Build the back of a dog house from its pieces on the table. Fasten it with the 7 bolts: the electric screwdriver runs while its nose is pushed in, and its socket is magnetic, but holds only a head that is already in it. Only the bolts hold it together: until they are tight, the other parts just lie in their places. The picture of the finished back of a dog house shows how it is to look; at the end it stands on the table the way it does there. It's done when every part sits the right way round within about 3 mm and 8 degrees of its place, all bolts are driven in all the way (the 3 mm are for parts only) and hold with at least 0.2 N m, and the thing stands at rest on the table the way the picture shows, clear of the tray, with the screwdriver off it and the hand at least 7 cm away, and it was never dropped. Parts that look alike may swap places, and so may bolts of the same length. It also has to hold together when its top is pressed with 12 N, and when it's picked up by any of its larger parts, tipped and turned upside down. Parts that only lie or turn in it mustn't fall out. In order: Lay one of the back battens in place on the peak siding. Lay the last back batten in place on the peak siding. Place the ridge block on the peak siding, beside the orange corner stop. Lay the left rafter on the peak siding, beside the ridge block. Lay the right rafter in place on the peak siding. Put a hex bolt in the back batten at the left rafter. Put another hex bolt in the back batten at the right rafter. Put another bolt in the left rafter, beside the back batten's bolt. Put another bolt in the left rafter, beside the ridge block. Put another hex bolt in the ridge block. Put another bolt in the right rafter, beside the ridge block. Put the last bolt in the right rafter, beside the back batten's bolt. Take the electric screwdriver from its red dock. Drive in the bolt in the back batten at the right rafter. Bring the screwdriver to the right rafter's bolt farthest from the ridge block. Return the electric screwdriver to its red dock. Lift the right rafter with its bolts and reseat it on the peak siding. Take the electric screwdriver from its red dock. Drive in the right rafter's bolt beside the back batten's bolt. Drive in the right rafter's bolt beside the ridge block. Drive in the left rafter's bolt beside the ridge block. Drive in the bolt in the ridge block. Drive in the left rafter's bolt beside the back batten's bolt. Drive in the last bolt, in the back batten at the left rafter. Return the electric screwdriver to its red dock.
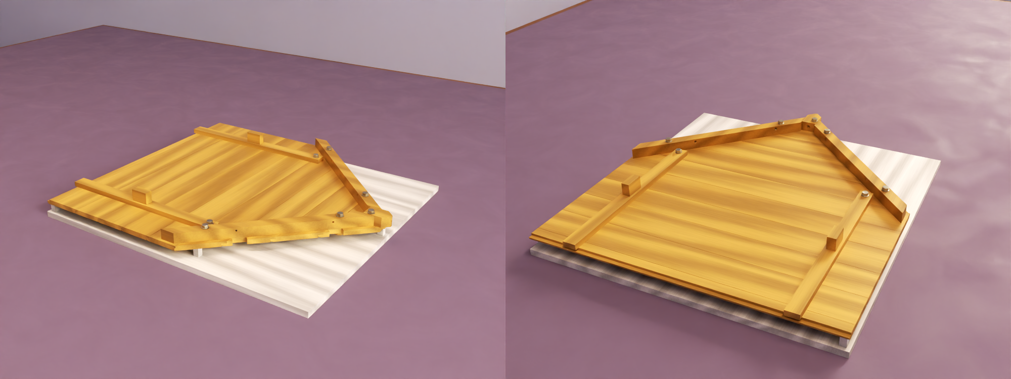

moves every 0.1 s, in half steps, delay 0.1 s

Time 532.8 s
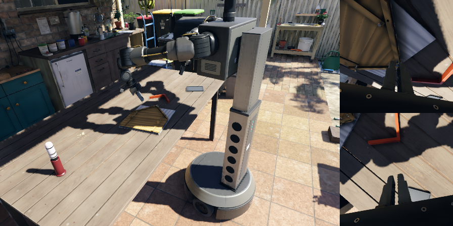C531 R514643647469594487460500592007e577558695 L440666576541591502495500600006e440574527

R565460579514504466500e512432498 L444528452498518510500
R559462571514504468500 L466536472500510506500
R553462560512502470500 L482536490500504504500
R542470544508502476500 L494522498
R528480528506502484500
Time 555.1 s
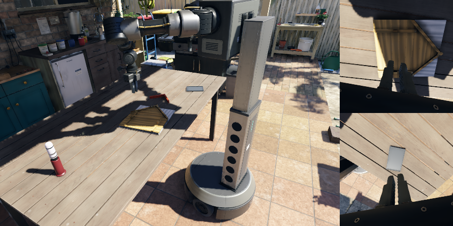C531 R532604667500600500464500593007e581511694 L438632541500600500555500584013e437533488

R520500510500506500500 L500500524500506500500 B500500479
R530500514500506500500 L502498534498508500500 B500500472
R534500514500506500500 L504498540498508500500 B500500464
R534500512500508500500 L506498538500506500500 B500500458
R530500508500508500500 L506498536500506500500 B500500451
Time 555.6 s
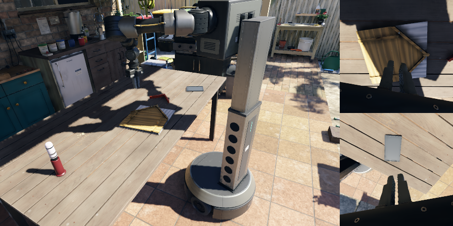C531 R551604674500600500478500597007e599511695 L439632563500600500567500574013e433534507

R528500506500506500500 L506500532500506500500 B500500445
R530500504500506500500 L508500530500506500500 B500500439
R530500504500506500500 L510498530500506500500 B500500434
R528500502500506500500 L510498528502506500500 B500500428
R526500500500504500500 L512498524500506500500 B500500425
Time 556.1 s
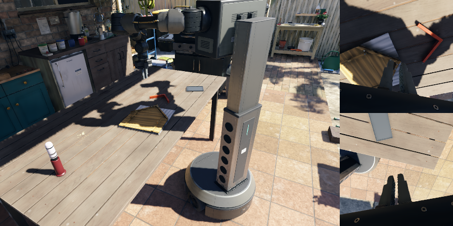C531 R588604678500600500506500600007e638512689 L449632603500600500585500553013e430534548

R522498498500504500500 L510500518 B500500422
R516498496 L510498514500504502500 B500500420
R512500494500502500500 L508500510 B500500417
R510500496500502500500 L508498510502502500500 B500500415
R510500496500502500500 L508498508 B500500416
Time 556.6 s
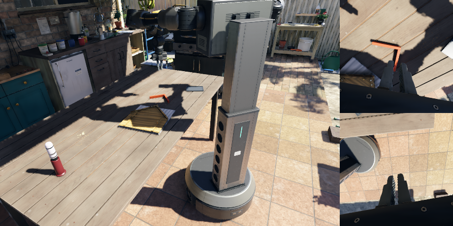C531 R631604670500600500538500593007e682512665 L476632644500600500597500523013e441534598

R506500496500502500500 L504498504500502500500 B500500415
L502500500 B500500416
L498500498 B500500417
R496498502 L496500496 B500500419
R494498504500498500500 L492500494500498500500 B500500424
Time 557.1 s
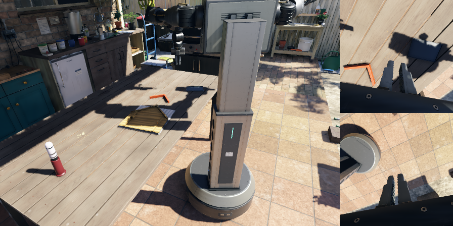C531 R668604649500600500565500576007e716512628 L513632674500600500600500490013e465534641

R490498508 L486500494500496500500 B500500427
R486500510500496500500 L482500492 B500500432
R486500512500496500500 L482500492500496500500 B500500436
R486500514500496500500 L480500492500496500500 B500500443
R484498516500496500500 L476500492500496500500 B500500447
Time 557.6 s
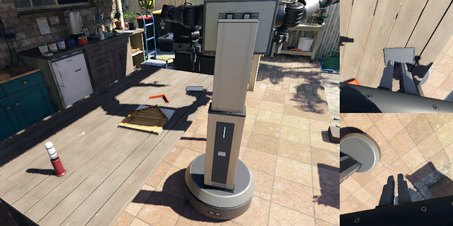C531 R690604627500600500581500559007e731512593 L544632687500600500595500468013e491534668

R484498518500494500500 L472500492500494500500 B500500454
R484498520500494500500 L470500492500494500500e472492490 B500500461
R482500524500494500500 L466500494500494498500 B500500469
R482498526500494500500 L466498494500494498500 B500500476
R480498528500492500500 L464498494500492500500 B500500483
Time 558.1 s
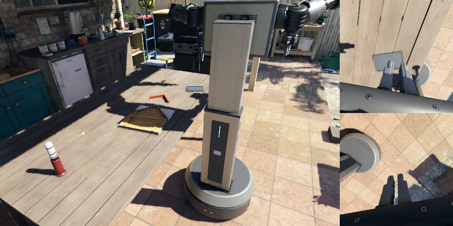C531 R698604616500600500586500550007e734513574 L558632690500600500591500459013e506534679

R480500528500492500500 L462502492500492500500 B500500491
R482500528500494498500 L464502492500492500500 B497500497
R482500526500494498500e486492530 L468500494500494500500 B490500500
R486498516 L476500494500496500500 B479500501
R490496504502498500500 L482498492 B467500501
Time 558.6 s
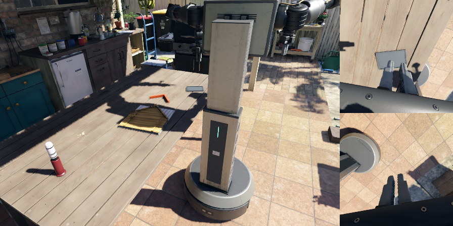C531 R694604619500600499584500553007e730512575 L552632687500600500593500462013e501533678

B458500500
B449500499
B442500499
R500500496 L502498500 B437500500
R498500500 L500500500 B434500500
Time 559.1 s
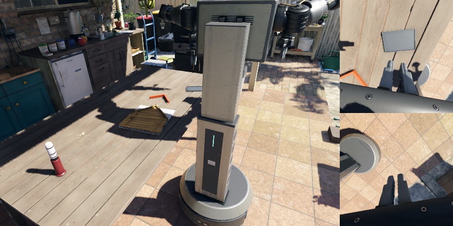C531 R681604595500600500584500554007e719512556 L539632663500600500593500463013e488533656

B433500499
R500498498 L500498498 B434500499
B437500499
R502502502 L502500502 B442500500
B449500500
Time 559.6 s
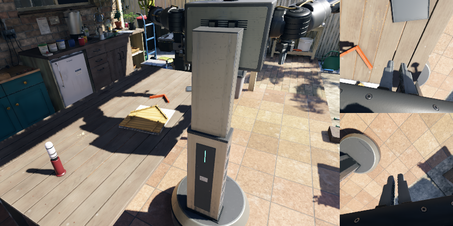C531 R665604563500600500584499554007e703512524 L523632632500600500593500463013e472533625

L500502504 B457500500
B467500500
B478500500
B489500500
B497500503
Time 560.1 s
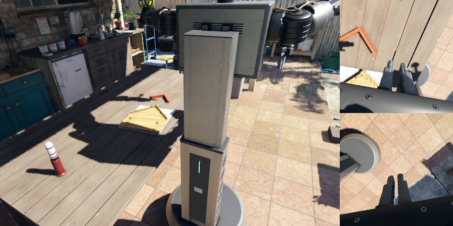C531 R656604547501600500584499554007e693512505 L514631615500600501593500462013e462533606

R500502512498498500500 L494504504498498500500 B501500511
R488500522498494500500 L476502498500494500500 B501500523
R474498530500492500500 L458502490500492500500 B500500534
R464496532500490500500 L446500484500492500500 B500500544
R464496530500490500500 L448500482500492500500 B500500552
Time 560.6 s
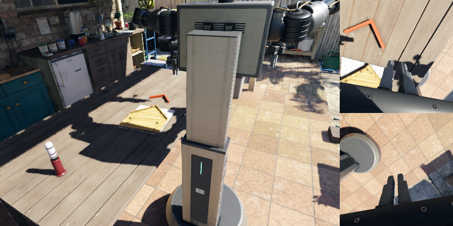C531 R648604560500600500578500563007e688512517 L499632611500600500596500474013e450533598

R470500528500492500500 L456500482500490500500 B500500560
R476502526500492500500 L466500482500492500500 B500500566
R478500522500492500500 L470500482500492500500 B500500572
R476498516502494500500 L474500482500494500500 B500500577
R476498510502494500500 L476500482500494500500 B500500580
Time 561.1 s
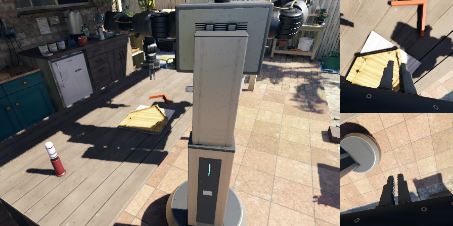C531 R615604587500600499554501584007e666512553 L458632589500600500600500505013e416533564

R482498506 L482500486 B500500580
R490500502500498500500 L492498490500498500500 B500500580
B500500579
R506500500 L504498502 B500500575
R512500498500502500500 L508500508500502500500 B500500570
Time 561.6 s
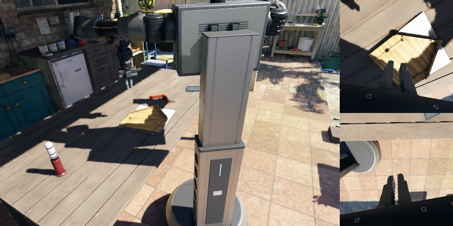C531 R575604602500600500524500597007e633512586 L425632554500600500593500536013e392533517

R516500496500504500500 L510500514500504500500 B500500565
R522500496500504500500 L512498520500504500500 B500500557
R528500498500506500500 L516498526500506500500 B500500550
R536500498500508500500 L518498534500508500500 B500500540
R540500498500508500500e536494496 L520498538500508502500 B500500530
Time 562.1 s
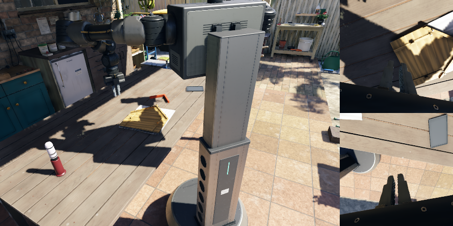C531 R551604605501600500507500600007e608512603 L412632530500600500585500552013e387534485

R544500500500508500500 L522498542500508502500 B500500520
R546500500500508500500 L522500544500510500500 B500500510
R546500498500510500500 L522500544500510500500
R538500498500508500500 L520500538500508500500
R526500500500506500500 L514500526
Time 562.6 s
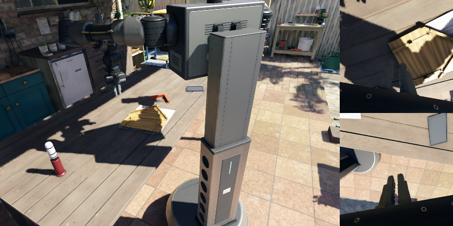C531 R555604604500600500510500600007e610512606 L414632535500600500587500550013e389534486

R514500498 L506500512500502500500
L500500504
hold
hold
R502500500
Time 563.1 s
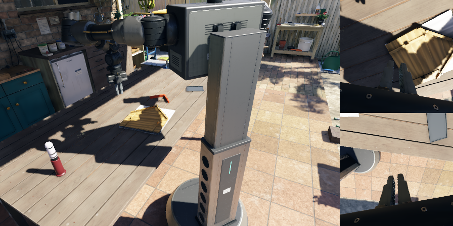C531 R558604604501600500511500599007e613512605 L415632537500600500587500548013e390534490

hold
hold
hold
hold
hold
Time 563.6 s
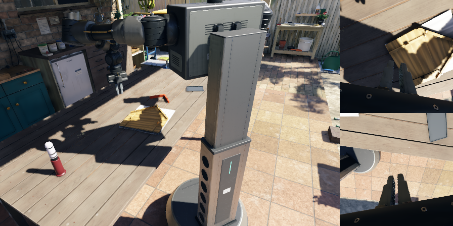C531 R558604604501600500511500599007e614512605 L415632537500600500588500548013e390534490

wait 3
L494500490
L486498474
L474498452500498500500
L465496432500498500539
L455498418500498500500
